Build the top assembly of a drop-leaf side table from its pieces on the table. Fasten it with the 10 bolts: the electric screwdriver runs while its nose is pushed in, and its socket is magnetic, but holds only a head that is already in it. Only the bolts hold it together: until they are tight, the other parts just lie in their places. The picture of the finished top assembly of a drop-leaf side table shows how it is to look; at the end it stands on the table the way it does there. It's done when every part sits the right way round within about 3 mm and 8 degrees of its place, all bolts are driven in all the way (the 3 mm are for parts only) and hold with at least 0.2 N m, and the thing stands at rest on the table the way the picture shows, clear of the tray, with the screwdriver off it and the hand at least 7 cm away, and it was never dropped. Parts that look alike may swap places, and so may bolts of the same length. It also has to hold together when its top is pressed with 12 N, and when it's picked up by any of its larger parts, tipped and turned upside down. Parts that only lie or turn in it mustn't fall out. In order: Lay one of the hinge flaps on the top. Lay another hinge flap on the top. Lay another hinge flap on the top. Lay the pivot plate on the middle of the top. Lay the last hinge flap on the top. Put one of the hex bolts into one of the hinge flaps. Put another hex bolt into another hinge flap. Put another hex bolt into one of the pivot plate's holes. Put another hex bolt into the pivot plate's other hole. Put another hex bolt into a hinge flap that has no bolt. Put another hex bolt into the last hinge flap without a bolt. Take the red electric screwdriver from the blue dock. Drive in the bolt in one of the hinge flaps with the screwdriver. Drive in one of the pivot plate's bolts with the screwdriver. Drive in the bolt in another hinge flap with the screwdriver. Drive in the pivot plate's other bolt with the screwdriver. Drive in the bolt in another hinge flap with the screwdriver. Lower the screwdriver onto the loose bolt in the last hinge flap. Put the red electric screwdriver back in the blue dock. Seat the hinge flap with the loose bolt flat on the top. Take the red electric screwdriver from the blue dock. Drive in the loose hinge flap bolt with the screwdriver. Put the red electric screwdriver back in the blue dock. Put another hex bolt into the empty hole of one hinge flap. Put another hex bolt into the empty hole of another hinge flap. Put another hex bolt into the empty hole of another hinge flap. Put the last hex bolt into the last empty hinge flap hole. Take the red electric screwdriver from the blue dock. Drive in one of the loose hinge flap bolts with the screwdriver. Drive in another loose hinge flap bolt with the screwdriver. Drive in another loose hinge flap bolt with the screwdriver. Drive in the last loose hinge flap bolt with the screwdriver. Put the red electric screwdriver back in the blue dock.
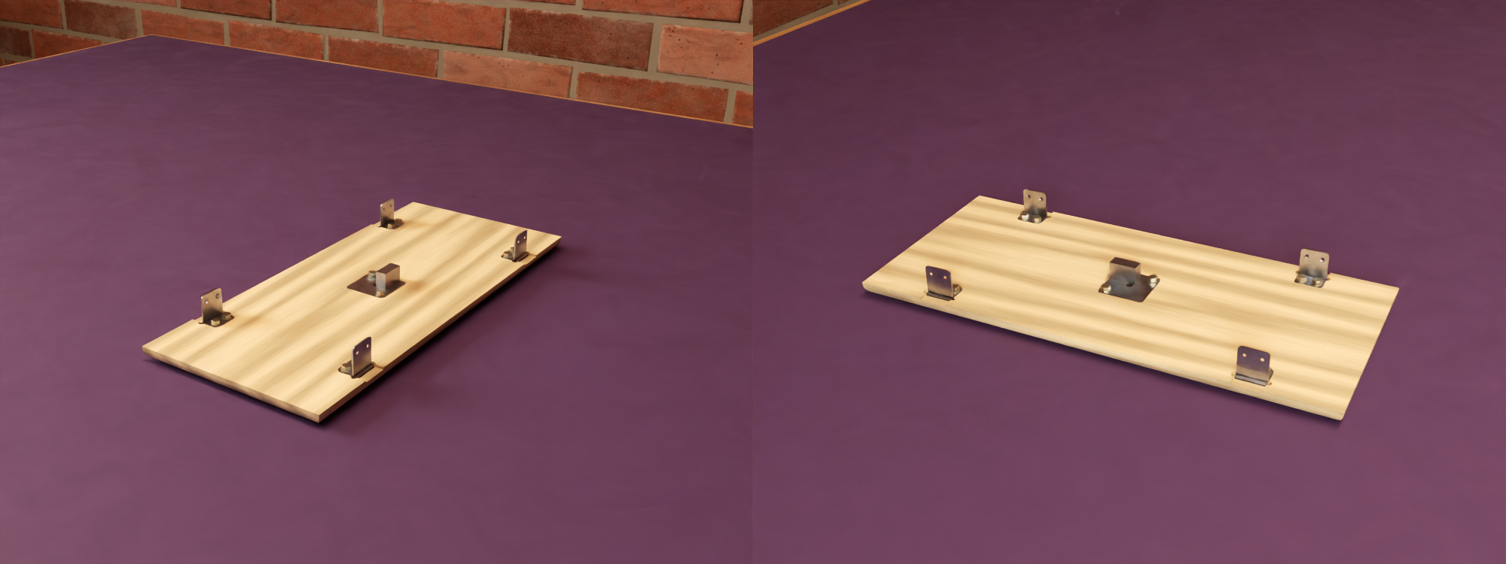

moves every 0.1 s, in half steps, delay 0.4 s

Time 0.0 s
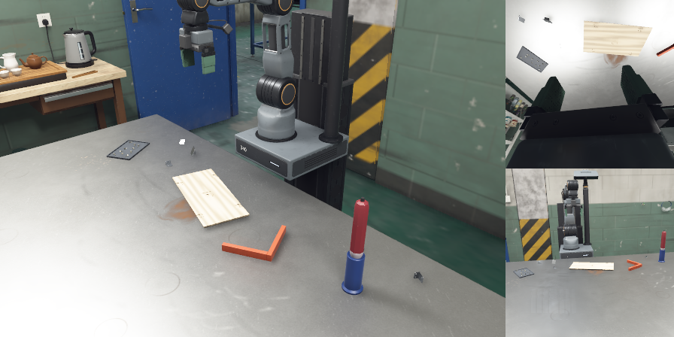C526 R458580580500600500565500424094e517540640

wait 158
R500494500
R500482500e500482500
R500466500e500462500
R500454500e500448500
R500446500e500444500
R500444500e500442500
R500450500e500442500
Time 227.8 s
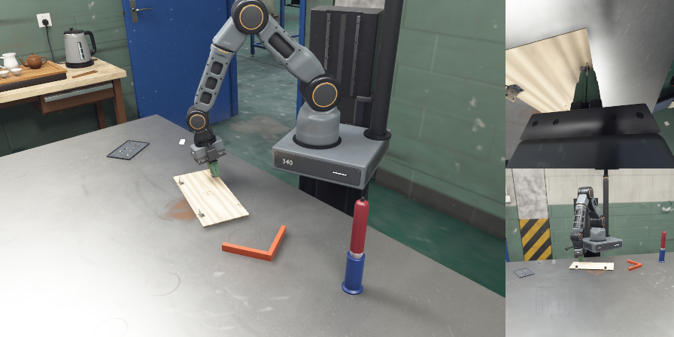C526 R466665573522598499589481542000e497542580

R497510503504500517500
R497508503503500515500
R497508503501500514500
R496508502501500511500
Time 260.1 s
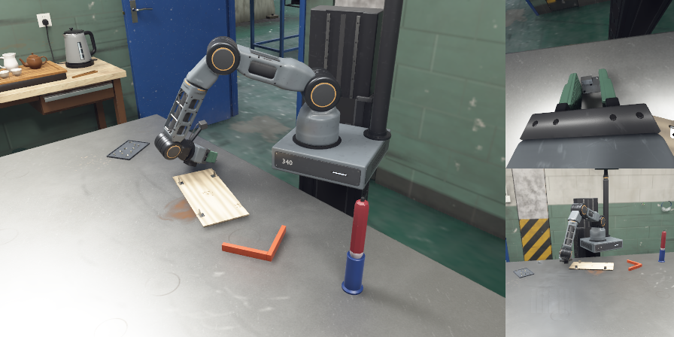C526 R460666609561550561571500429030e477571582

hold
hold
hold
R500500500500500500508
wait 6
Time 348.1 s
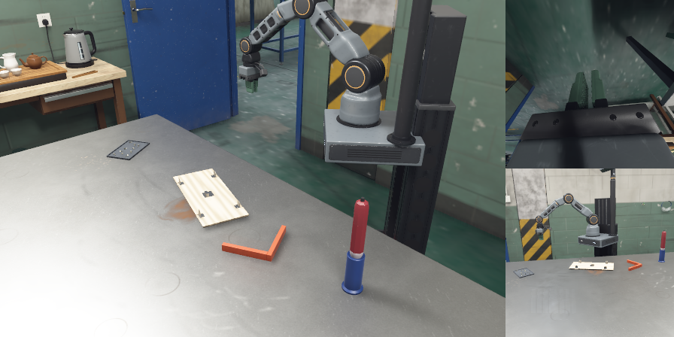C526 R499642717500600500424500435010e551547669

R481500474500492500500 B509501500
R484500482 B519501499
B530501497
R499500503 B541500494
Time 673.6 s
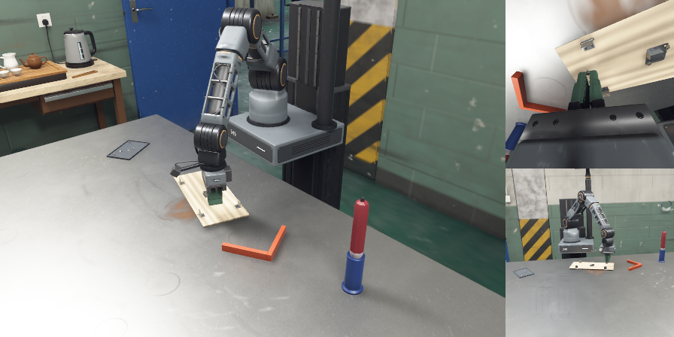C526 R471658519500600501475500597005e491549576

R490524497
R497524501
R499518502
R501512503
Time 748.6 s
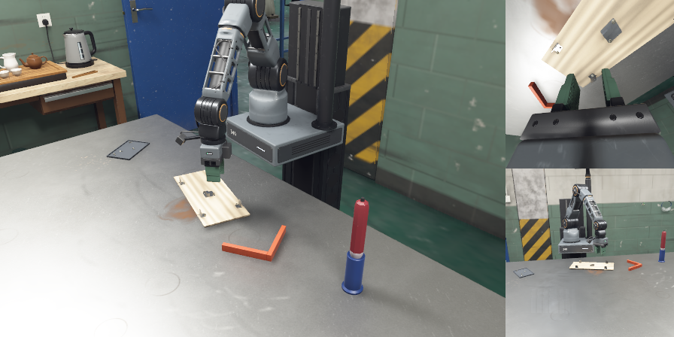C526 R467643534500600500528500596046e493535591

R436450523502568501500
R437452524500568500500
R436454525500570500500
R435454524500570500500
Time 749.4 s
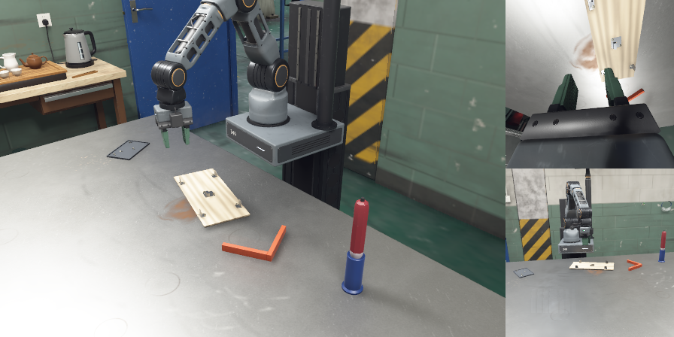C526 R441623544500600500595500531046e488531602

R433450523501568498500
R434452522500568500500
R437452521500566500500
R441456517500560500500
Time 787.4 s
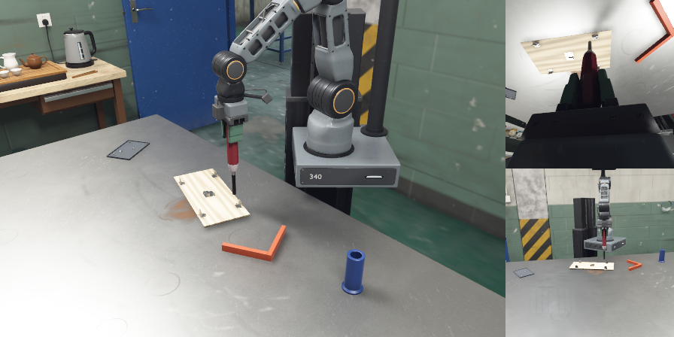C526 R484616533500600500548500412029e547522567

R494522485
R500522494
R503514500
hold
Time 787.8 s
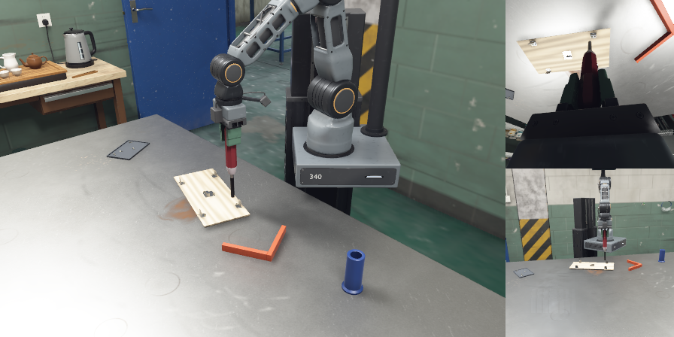C526 R482618530500600500548500412029e544522564

R500500500
hold
hold
hold
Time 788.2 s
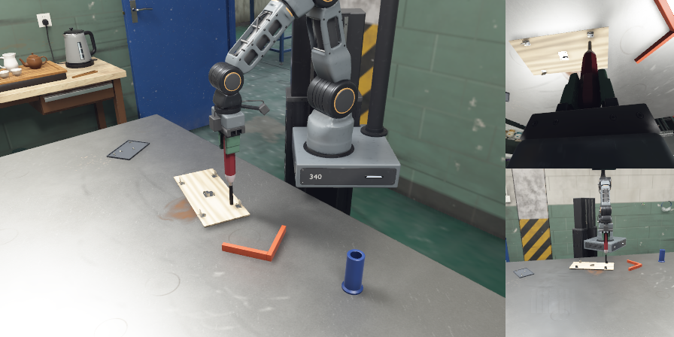C526 R482623529500600500548500412029e542523563

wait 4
R498500499
R498502499
R498504499
R500504500
R500506500
R500508500
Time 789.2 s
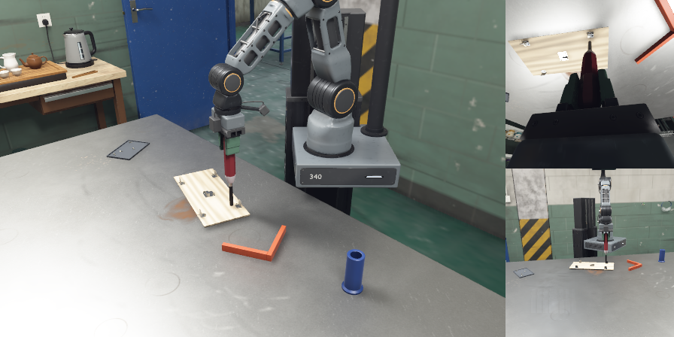C526 R482623529500600500548500412029e541523563

R500506500
R500498500
hold
hold
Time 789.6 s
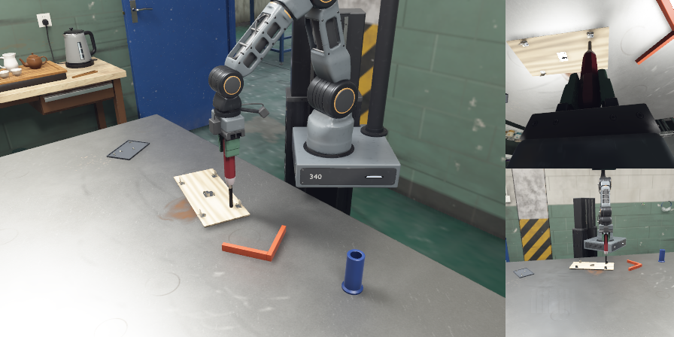C526 R482624529500600500548500412029e540523562

hold
hold
hold
hold
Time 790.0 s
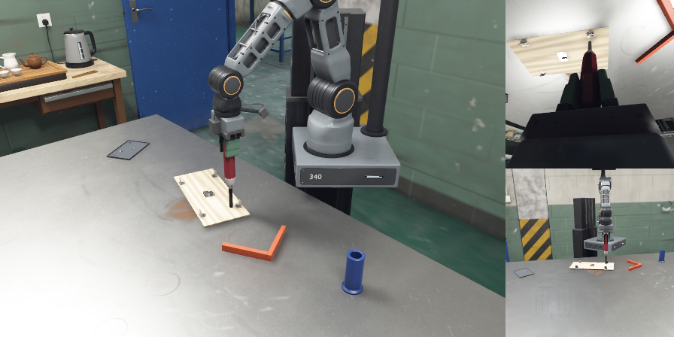C526 R482624529500600500548500412029e540523562

hold
hold
hold
hold
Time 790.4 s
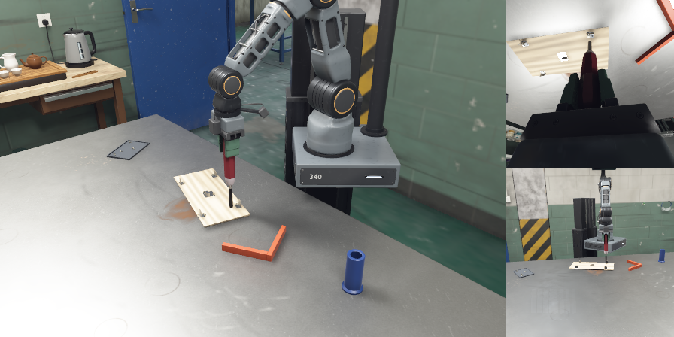C526 R482624529500600500548500412029e540523562

hold
hold
R500496500
R500492500
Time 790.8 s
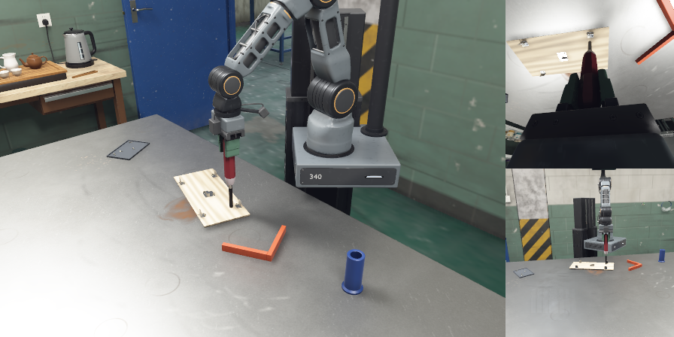C526 R482624529500600500548500412029e540523562

R500486500
R500484500
R500488500
hold
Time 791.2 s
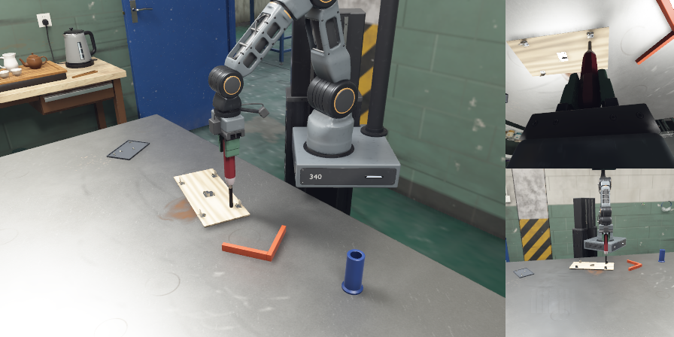C526 R482624529500600500548500412029e540523562

R500496500
hold
hold
hold
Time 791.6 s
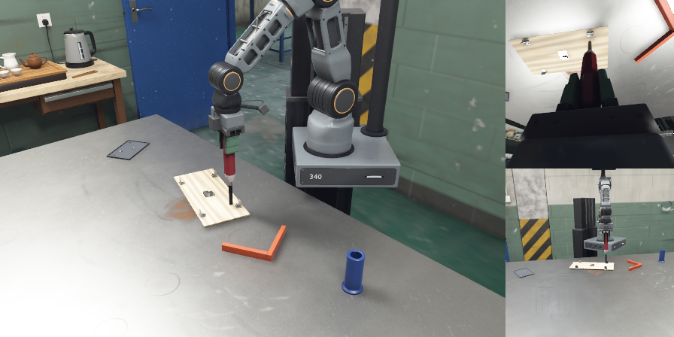C526 R482622529500600500548500412029e542523563

hold
hold
hold
hold
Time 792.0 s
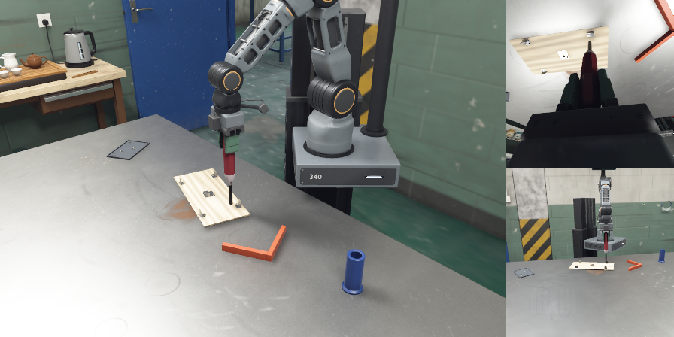C526 R482622529500600500548500412029e542523563

R503498500
R506498502
R510498506
R516498509
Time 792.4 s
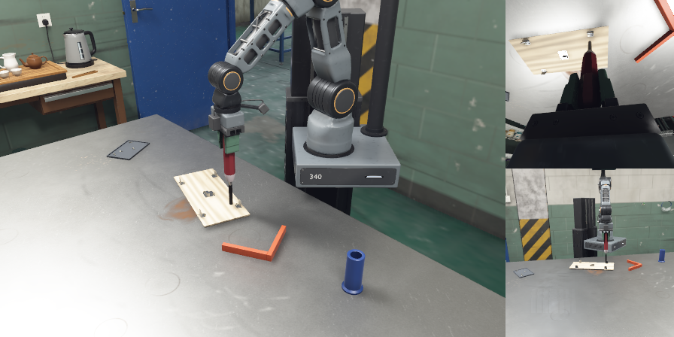C526 R482622529500600500548500412029e542523563

R518498510
R515500507
R509500505
hold
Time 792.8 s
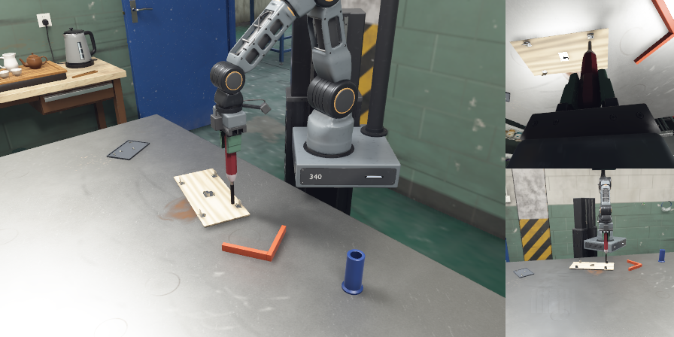C526 R484622530500600500548500412029e544522564

hold
hold
hold
hold
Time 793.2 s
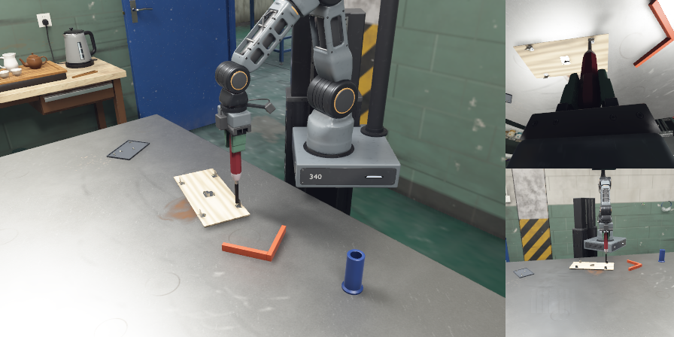C526 R486622531500600500548500412029e545522565

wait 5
R498498499
hold
R497498500
R497500500
R497502500
R500504500
R500502500
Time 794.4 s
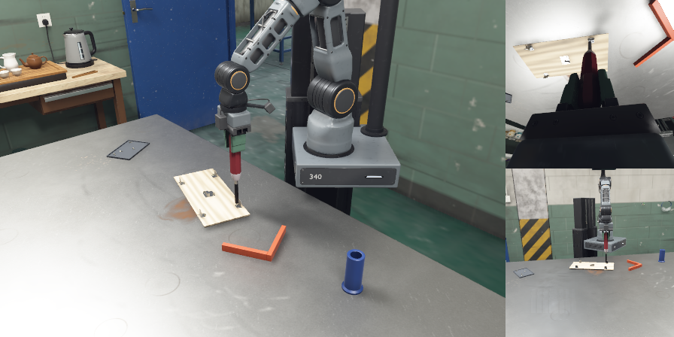C526 R486622531500600500548500412029e545522565

R500502500
R500502500
R500498500
hold
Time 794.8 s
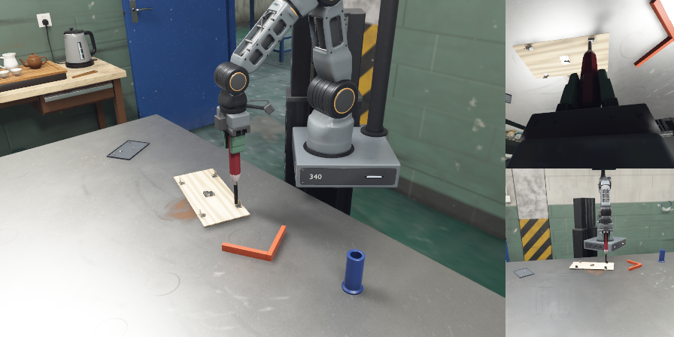C526 R485623531500600500548500412029e544522565

hold
hold
hold
hold
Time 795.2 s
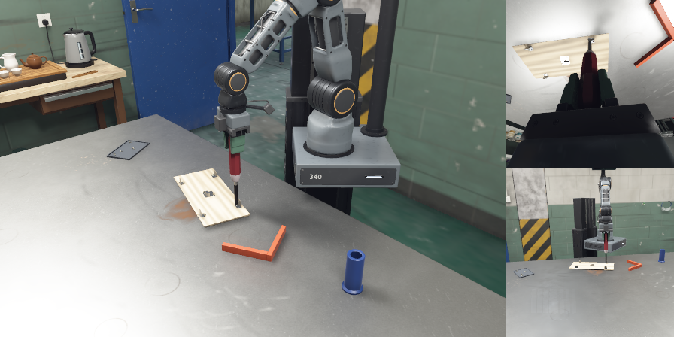C526 R485623531500600500548500412029e544522564

hold
hold
hold
hold
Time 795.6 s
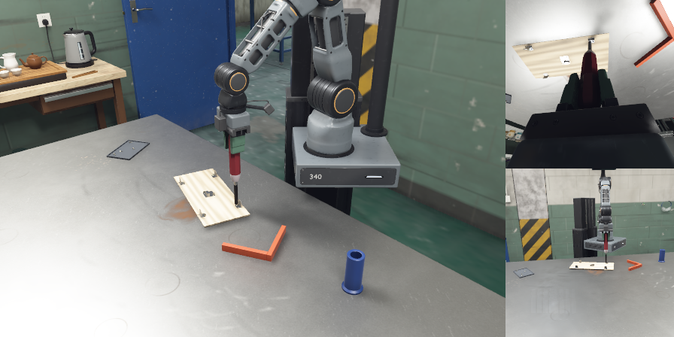C526 R485623531500600500548500412029e544522564

hold
hold
hold
hold
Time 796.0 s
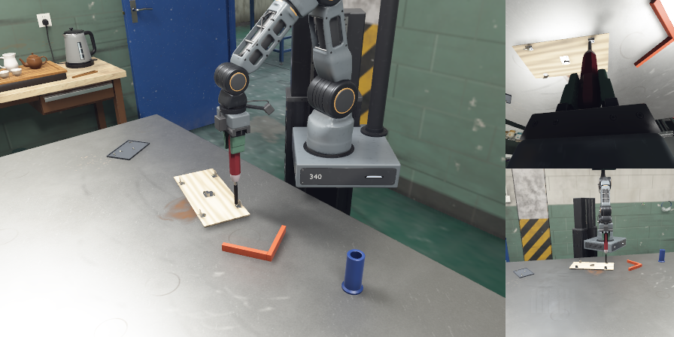C526 R485623531500600500548500412029e544522564

hold
R500500500
hold
R502502501
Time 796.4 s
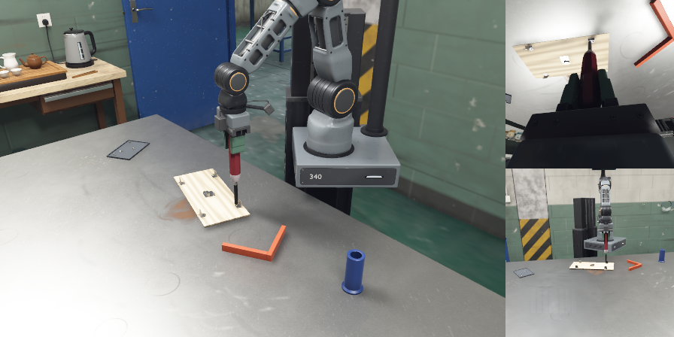C526 R485623531500600500548500412029e544522564

hold
R499500502
R496500502
R494500500
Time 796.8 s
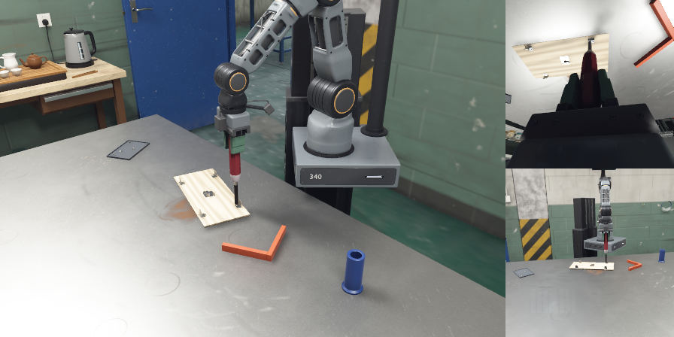C526 R486623531500600500548500412029e544522564

R496500499
R495502496
R498502496
R503502497
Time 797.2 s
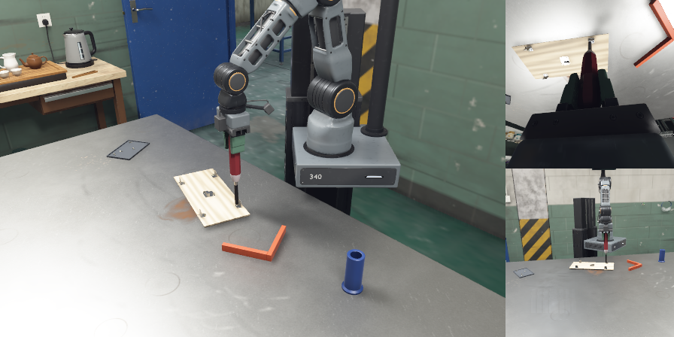C526 R485623531501600500548499412029e544522564

R504502498
R506502500
R504502501
R502502504
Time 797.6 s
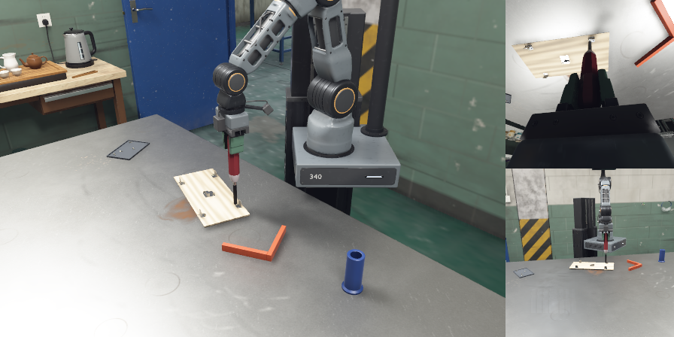C526 R485623530500600501548500412029e544522564

hold
R497502500
R497502497
hold
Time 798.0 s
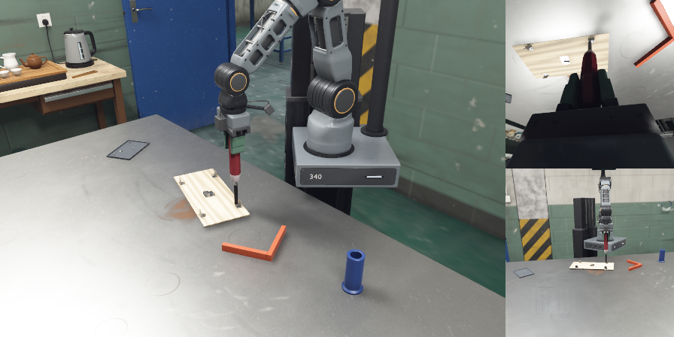C526 R486623531500600500548500412029e544522565

R500504500
hold
hold
R502504501
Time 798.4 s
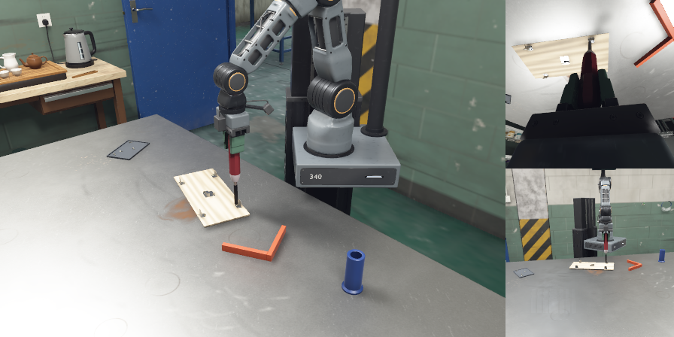C526 R485623531501600500548500412029e544522564

hold
hold
R499504502
hold
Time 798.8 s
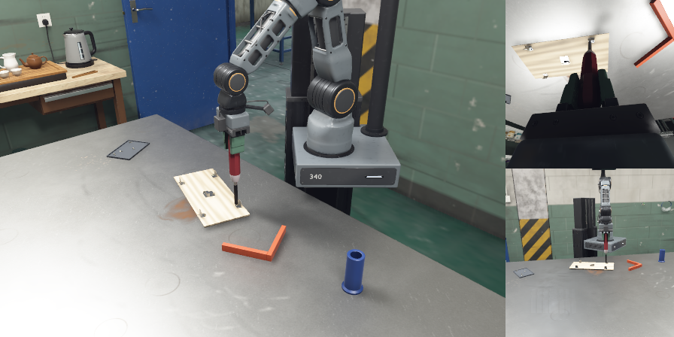C526 R485623531501600500548500412029e544522564

hold
R500504500
hold
hold
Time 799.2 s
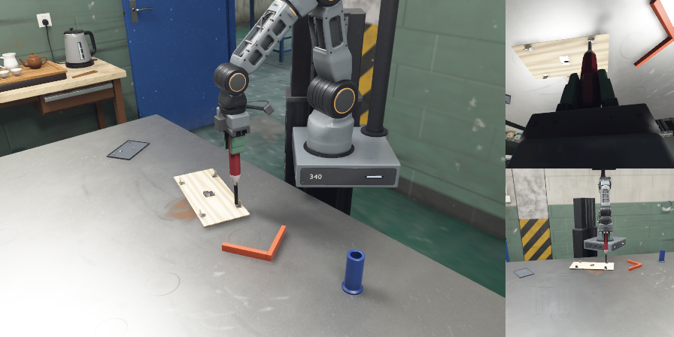C526 R485623531501600500548499412029e544522564

hold
hold
hold
R502502501
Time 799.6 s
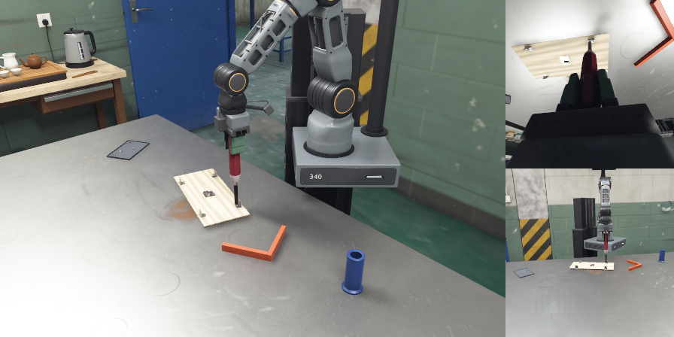C526 R485623531501600500548500412029e544522564

hold
R503502497
R503502497
R502504501
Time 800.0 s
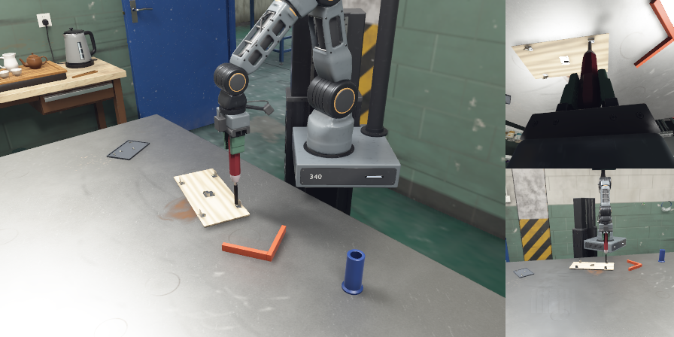C526 R485623531500600500548500412029e544522564

R502504504
R499502504
hold
R497502500
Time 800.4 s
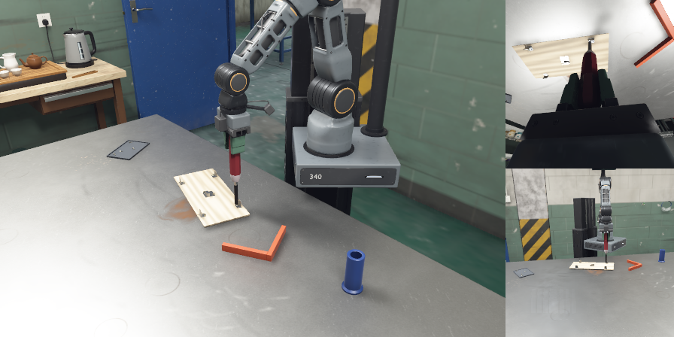C526 R486623531500600500548500412029e544522564

R496502499
R497502497
R500502497
R503502497
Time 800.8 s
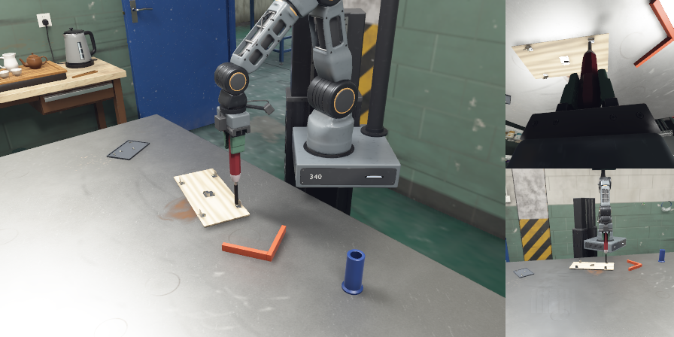C526 R485623531500600499548499412029e544522565

R504502498
hold
R502500501
R497500500
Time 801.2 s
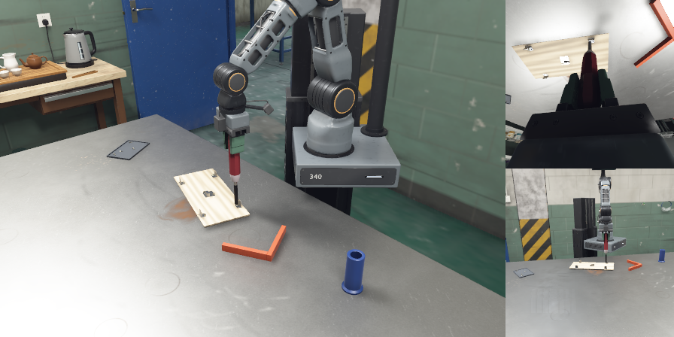C526 R485623531501600500548500412029e544522564

R496502502
R499502502
hold
R502502501
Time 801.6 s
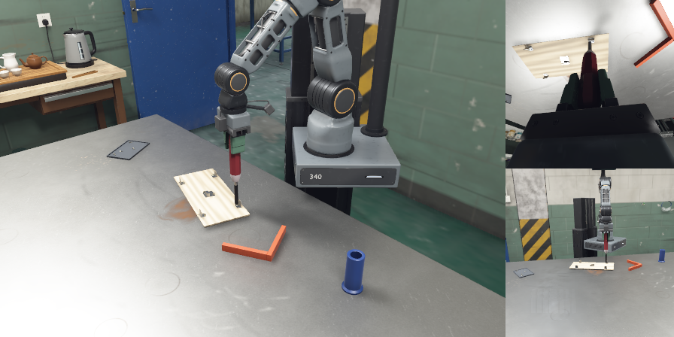C526 R486623531500600500548500412029e544522564

R500504503
hold
R499504502
hold
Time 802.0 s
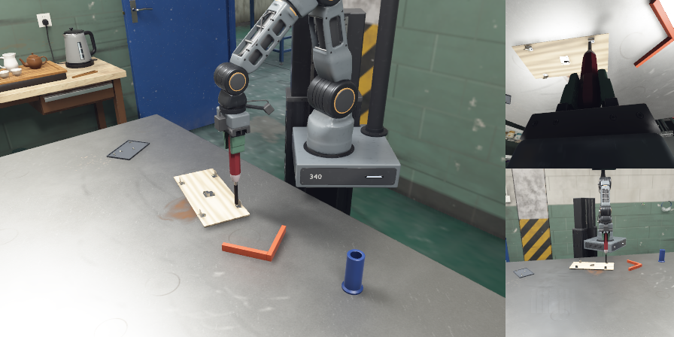C526 R485623531500600500548500412029e544522564

hold
hold
hold
hold
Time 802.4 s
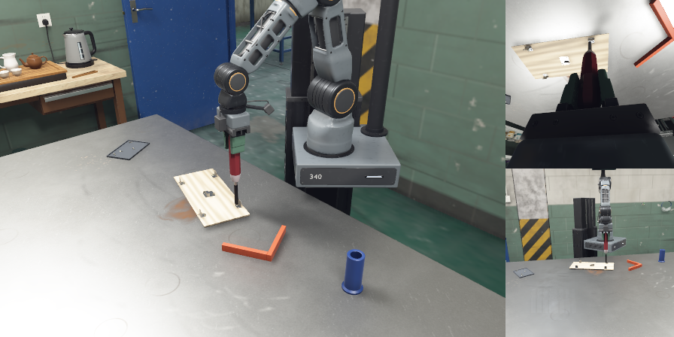C526 R485623531501600499548499412029e544522564

hold
hold
hold
hold
